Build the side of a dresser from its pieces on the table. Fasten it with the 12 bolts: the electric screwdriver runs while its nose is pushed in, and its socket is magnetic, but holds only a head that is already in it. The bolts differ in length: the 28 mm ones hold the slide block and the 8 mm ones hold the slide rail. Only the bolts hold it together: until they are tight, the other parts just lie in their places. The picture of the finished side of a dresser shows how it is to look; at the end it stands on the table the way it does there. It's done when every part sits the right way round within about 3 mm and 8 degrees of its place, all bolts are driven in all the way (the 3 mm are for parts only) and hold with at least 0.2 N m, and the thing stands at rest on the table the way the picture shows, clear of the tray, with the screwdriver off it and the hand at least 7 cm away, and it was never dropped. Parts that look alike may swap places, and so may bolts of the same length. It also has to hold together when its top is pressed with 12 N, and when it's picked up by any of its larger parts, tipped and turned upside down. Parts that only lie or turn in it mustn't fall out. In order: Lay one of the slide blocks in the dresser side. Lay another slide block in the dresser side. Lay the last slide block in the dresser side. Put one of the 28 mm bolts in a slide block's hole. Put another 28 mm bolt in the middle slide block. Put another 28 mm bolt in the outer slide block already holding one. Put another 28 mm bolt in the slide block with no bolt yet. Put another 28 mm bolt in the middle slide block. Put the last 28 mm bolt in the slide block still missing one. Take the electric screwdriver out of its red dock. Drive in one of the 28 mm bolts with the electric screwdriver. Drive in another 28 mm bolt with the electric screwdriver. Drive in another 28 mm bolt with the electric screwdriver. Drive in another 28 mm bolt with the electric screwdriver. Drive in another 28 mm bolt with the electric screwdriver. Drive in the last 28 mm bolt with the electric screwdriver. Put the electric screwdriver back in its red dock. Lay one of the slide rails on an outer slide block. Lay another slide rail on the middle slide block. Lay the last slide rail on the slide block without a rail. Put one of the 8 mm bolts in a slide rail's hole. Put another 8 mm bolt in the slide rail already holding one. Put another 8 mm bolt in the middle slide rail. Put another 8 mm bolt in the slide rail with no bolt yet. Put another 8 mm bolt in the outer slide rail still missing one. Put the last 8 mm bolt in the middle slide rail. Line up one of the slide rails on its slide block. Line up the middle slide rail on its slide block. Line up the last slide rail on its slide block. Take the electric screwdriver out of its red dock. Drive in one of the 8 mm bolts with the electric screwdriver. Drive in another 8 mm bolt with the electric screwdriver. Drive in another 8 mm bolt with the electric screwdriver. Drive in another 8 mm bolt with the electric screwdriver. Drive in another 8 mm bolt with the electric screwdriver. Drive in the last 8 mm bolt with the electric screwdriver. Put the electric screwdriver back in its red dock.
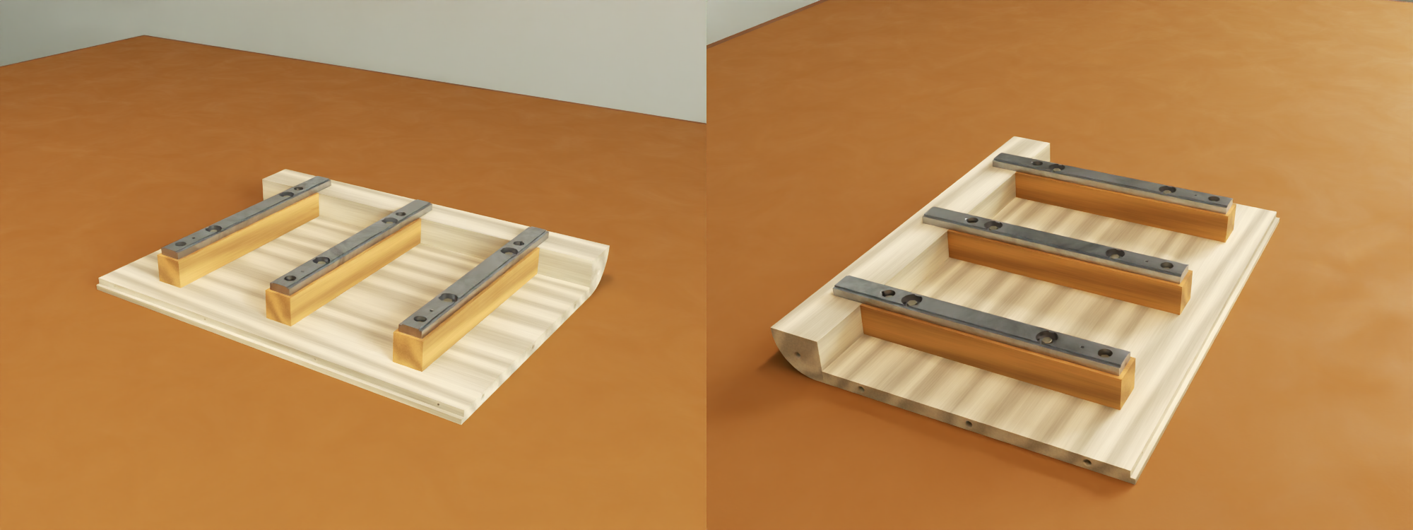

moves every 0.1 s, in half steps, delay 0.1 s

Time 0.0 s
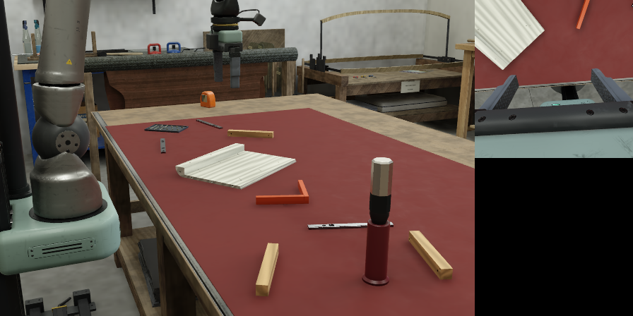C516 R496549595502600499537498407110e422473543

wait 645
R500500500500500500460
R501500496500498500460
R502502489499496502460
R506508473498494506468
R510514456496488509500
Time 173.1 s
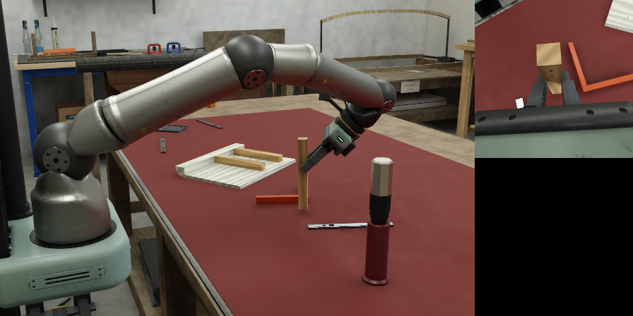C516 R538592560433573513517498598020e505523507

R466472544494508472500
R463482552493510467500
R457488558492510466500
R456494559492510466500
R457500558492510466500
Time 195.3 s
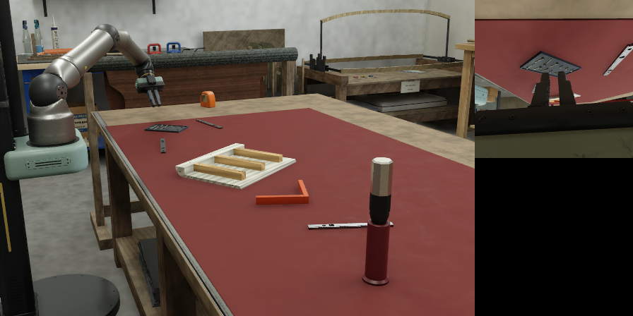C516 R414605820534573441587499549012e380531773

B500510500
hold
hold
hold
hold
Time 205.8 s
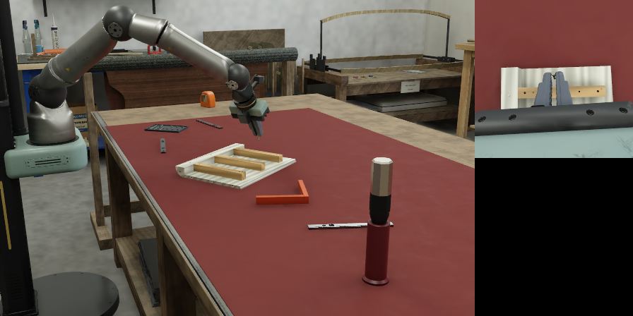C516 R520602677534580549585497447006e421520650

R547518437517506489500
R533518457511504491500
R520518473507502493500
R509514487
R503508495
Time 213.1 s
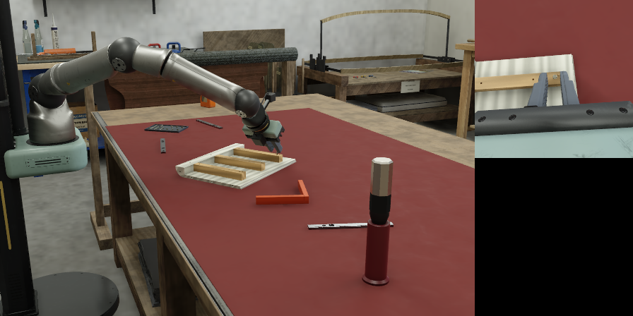C516 R530610664542571557582497444018e424535643

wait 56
R499498502
R497492505
R487484516496500502500
R474478528491500506494
R460472546486498510500
R448472559482496512500
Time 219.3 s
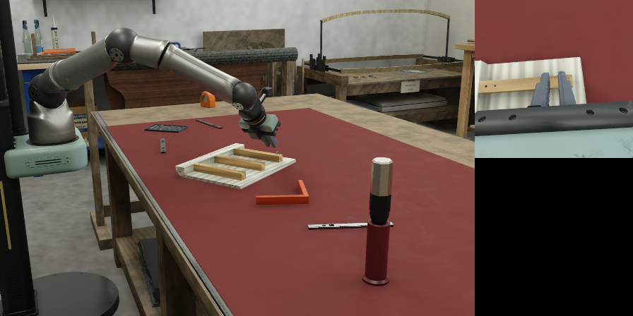C516 R525605670539576553583497444012e422525646

R441474571479496513500
R436480578478496514500
R432486580477494516500
R432490580477494516500
R432490580476496515500
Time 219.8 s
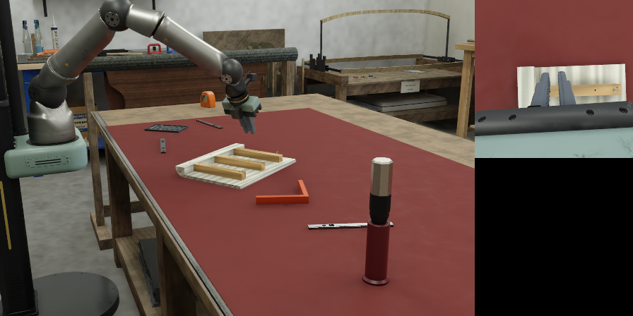C516 R507600691526589537586497448012e415504665

R430492581476496515500
R430494581475496517500
R432498577475496517500
R432500580476494515500
R435502579477494513500
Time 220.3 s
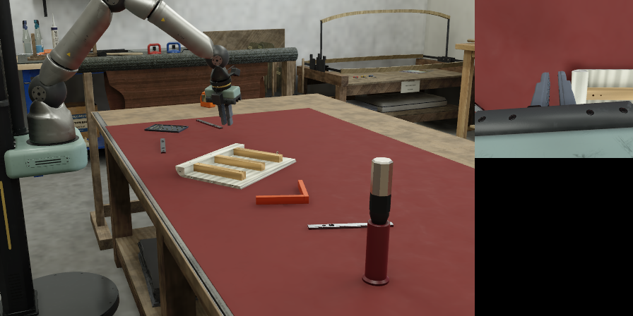C516 R488600713512598516588497453012e409493687

R435502579476496515500
R432504580474496514500
R432504580475496512500
R432504577475496512500
R432504577474496514500
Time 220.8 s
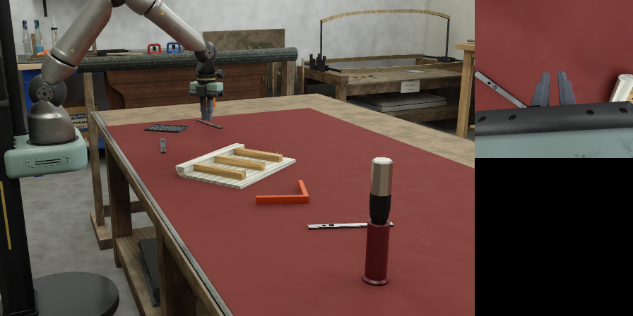C516 R470601735499600493590497456012e405491706

R432506580476494515500
R434510581477494513500
R435512579475496512500
R434512578475496512500
R435514579476496511500
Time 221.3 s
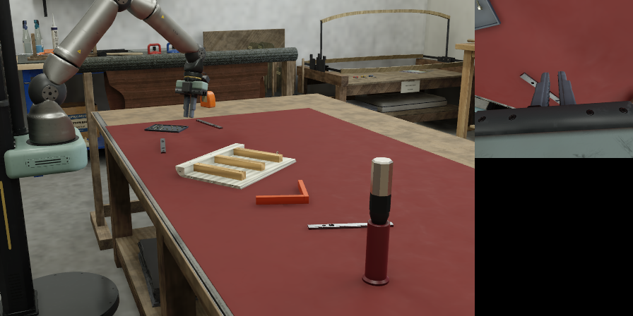C516 R451604756488594469592499461012e404496725

R434514578476496511500
R432518577475496512500
R433522576473496511500
R437526573476496511500
R443530568480496508500
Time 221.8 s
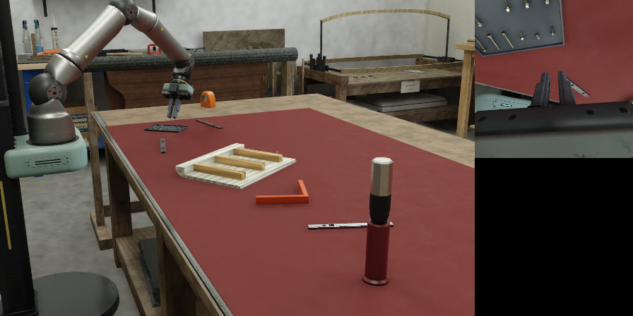C516 R433609777481583447594499465012e404510745

R451534559481496507500
R464534543487498506500
R479528524492500504500
R491516511496500502500
R497510505
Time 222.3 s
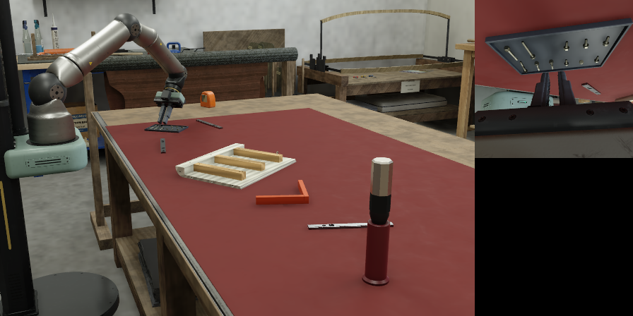C516 R425617788478575438594500467012e403522757

hold
hold
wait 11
R500502500
R500506500
R500508500
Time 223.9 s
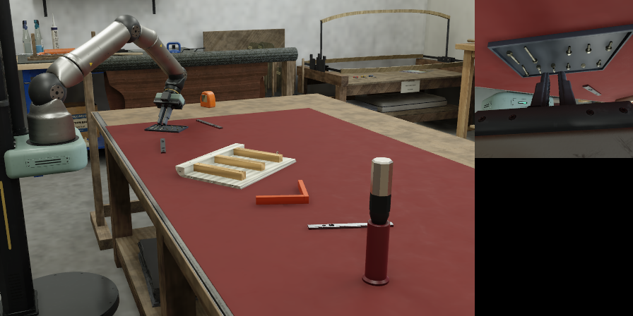C516 R424618788478576438594500467012e403523757

R500512500
R500514500
R502510501
R502506501
R500502500
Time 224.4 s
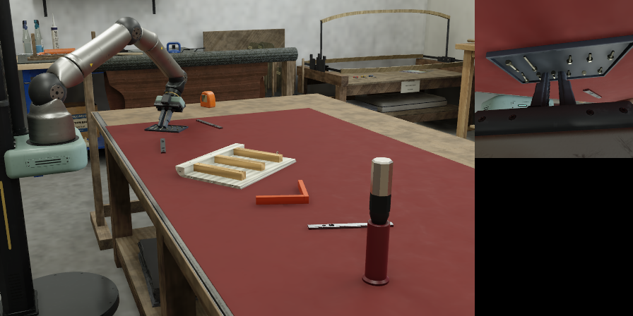C516 R425621788478575438594500467012e404525758

hold
R500500500500500500488
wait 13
R500500500
R500498500
R500492500
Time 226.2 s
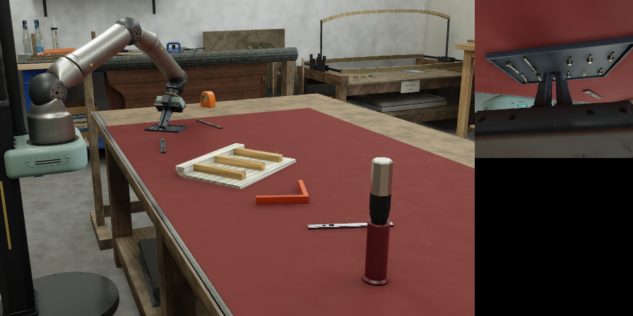C516 R425621788478575438594500467006e404524758

R502486497
R506480487503500499500
R516474472507502497500
R527472456513502494500
R538474439517502492500
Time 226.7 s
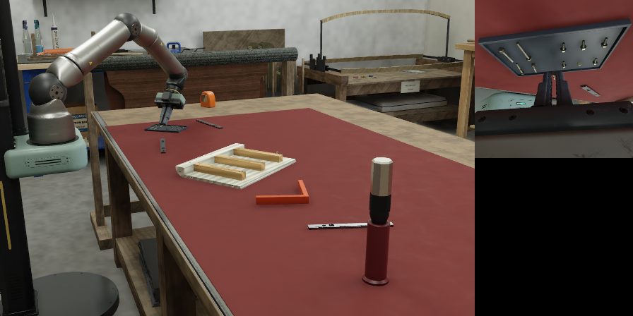C516 R427616783479578441594500466006e404516751

R546476427520504492500
R550480421522504493500
R553484417523504491500
R551486416524504489500
R551486416523504491500
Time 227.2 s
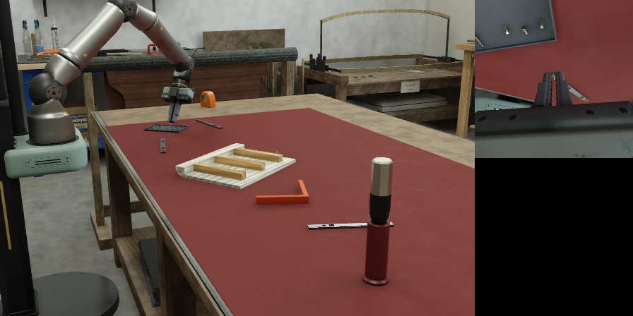C516 R440610763484590459593499463006e404499731

R553488417523504491500
R555488417522504488500
R554488416522504488500
R552490415524504489500
R552492415524504489500
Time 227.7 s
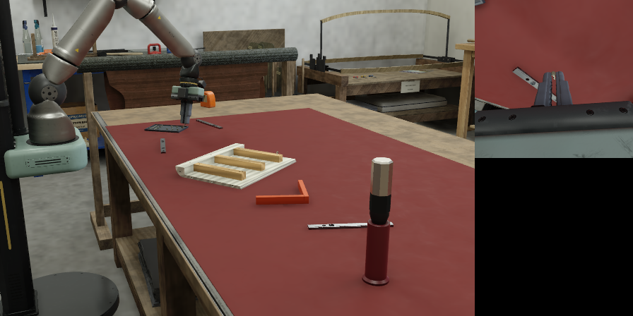C516 R455606740492598480591499459006e402490712

R552492415522504488500
R554492416522504488500
R555492417522504488500
R556494415522504488500
R555494414522504488500
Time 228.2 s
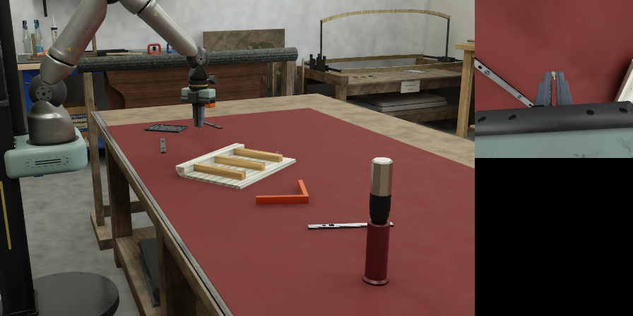C516 R470604717503600502589498455006e403488694

R555496414522504488500
R554496416523504487500
R554498416523504487500
R553496413522504486500
R553498413521506487500
